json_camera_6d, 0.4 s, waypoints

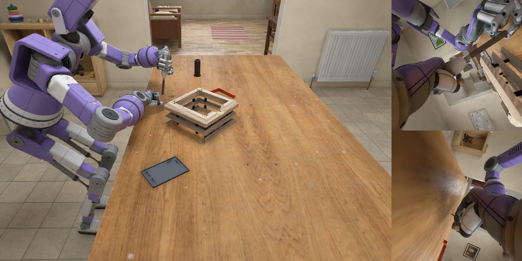R -169 -148 1321, 79 6 62, -53 -44 73, 0, tips 18 39 107, 19 51 107, 6 44 69, -10 40 62. L -104 -289 1216, 72 43 -54, 68 -27 68, 0, tips 35 -63 103, 20 -37 69, 6 -36 68, -9 -32 64. Base. Camera 638, 1 -83 -56
{"right": {"position": [-0.169, -0.148, 1.321], "rotation": [-0.314, 0.898, 0.308, -0.533, -0.436, 0.725], "gripper": 0.000, "thumb": [0.018, 0.039, 0.107], "index": [0.019, 0.051, 0.107], "middle": [0.006, 0.044, 0.069], "ring": [-0.010, 0.040, 0.062]}, "left": {"position": [-0.104, -0.289, 1.216], "rotation": [-0.145, 0.860, 0.489, 0.677, -0.274, 0.683], "gripper": 0.000, "thumb": [0.035, -0.063, 0.103], "index": [0.020, -0.037, 0.069], "middle": [0.006, -0.036, 0.068], "ring": [-0.009, -0.032, 0.064]}, "base": [0.000, 0.000, 0.000]}

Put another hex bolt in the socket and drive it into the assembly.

{"right": {"position": [-0.170, -0.141, 1.325], "rotation": [-0.314, 0.898, 0.308, -0.533, -0.436, 0.725], "gripper": 0.000, "thumb": [0.018, 0.040, 0.106], "index": [0.019, 0.049, 0.106], "middle": [0.006, 0.044, 0.070], "ring": [-0.010, 0.040, 0.062]}, "left": {"position": [-0.106, -0.273, 1.218], "rotation": [-0.150, 0.858, 0.491, 0.677, -0.273, 0.684], "gripper": 0.000, "thumb": [0.034, -0.066, 0.101], "index": [0.022, -0.044, 0.058], "middle": [0.005, -0.046, 0.057], "ring": [-0.011, -0.043, 0.052]}, "base": [0.000, 0.000, 0.000]}
